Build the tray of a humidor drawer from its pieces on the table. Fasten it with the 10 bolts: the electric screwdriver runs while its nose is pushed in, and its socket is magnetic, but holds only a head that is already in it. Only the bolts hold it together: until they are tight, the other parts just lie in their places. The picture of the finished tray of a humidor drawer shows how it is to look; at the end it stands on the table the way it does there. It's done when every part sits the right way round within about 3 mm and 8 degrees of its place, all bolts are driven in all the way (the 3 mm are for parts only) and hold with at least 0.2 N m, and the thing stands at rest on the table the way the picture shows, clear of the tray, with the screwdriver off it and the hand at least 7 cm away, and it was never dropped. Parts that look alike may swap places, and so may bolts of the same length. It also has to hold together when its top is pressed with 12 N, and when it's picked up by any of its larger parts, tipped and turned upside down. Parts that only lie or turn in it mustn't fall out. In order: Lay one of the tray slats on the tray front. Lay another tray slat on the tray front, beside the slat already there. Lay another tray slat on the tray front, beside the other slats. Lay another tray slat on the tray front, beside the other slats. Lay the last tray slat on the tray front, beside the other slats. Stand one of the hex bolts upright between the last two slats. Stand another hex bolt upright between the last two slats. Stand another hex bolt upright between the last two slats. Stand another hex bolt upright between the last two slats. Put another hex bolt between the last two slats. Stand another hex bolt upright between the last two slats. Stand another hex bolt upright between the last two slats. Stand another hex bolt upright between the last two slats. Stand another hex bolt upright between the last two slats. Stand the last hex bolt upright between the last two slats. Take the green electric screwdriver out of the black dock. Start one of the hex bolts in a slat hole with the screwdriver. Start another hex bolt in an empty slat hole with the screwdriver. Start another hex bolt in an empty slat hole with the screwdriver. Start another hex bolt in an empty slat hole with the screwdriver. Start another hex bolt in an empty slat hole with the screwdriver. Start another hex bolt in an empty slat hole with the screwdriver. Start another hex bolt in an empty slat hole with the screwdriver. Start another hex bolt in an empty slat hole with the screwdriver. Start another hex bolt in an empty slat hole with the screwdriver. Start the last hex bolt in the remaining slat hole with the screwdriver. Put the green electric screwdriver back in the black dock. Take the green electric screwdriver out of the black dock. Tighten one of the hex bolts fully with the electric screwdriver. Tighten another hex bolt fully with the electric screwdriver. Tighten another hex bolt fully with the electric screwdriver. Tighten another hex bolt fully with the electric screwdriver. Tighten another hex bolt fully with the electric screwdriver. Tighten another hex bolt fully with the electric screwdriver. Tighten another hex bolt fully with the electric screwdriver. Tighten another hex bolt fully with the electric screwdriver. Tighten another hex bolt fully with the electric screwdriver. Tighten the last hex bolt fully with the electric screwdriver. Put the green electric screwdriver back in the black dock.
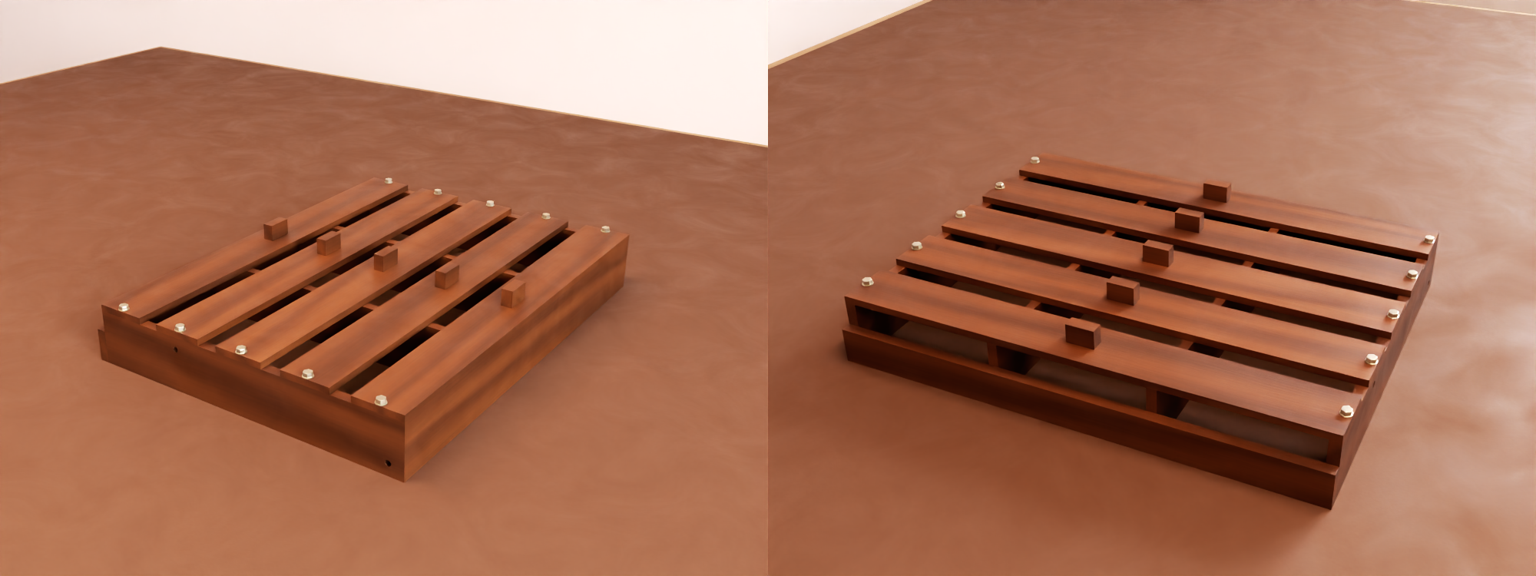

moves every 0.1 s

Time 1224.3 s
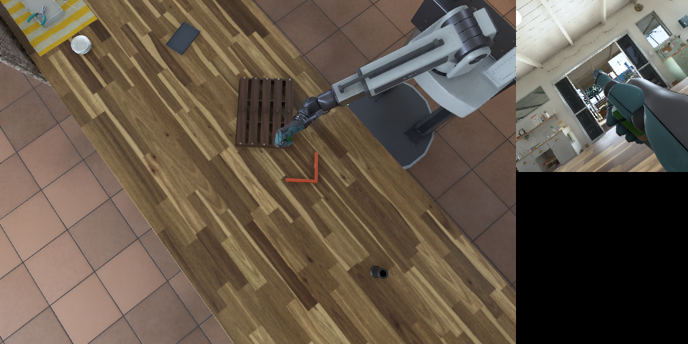C578 R522804335495505400408462503000t566595579i521536576m505533574r489533574l472539574e570805391

R516508490508500511500
R512507493507500509500
R508504495505500507500
R504500497
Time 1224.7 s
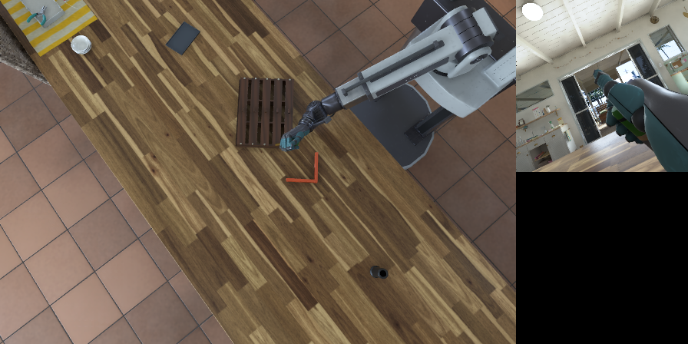C578 R528807331493512401414450500000t566595579i521536576m505533574r489533574l472539574e574807389

R502496498
R501491500501499499500
R500488502500499497500
R498488506497500494500
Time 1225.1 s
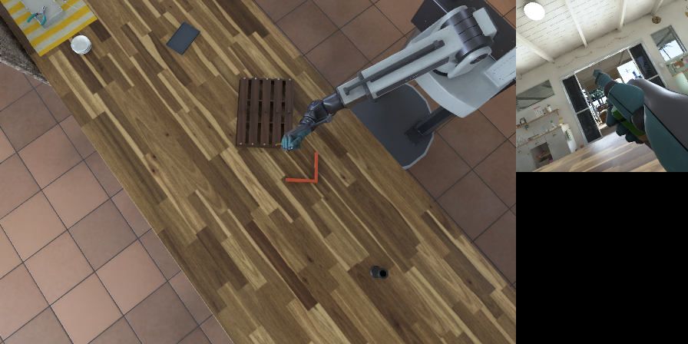C578 R528804331494512401413451499000t566595579i521536576m505533574r489533574l472539574e575804389

R496489508495500491500
R495489510493500488500
R494488512492501486500
R494489513492501486500
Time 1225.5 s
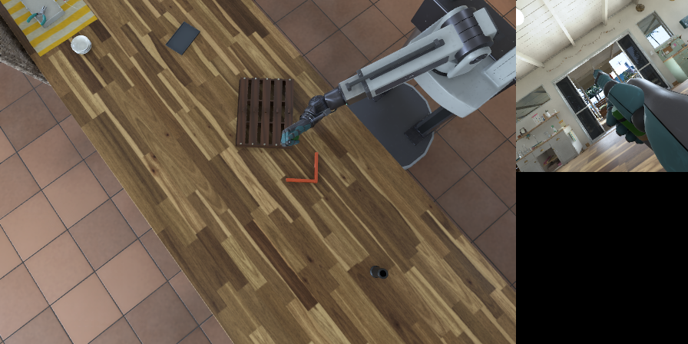C578 R527799336495503400406466504000t566595579i521536576m505533574r489533574l472539574e576801392

R494491512492500487500
R494495510493500488500
R495499507495500491500
R497505504498500495500
